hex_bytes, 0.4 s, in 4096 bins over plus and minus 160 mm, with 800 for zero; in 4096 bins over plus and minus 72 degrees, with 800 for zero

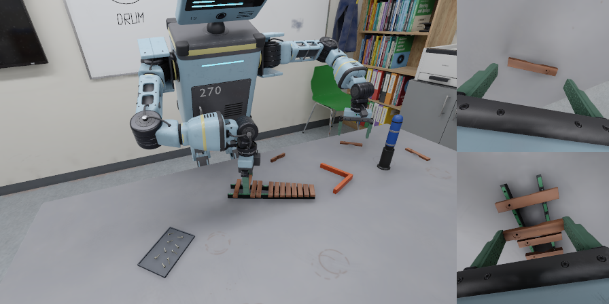R 37 527 715, 1 100 -1, 20 0 98, 95. L 564 528 1050, -1 100 -1, -91 0 41, 110. Base. Camera 585, -3 49 87, 100 7 0

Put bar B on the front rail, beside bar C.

80080080080080080036C7FF7FE7FC800800800000800800800
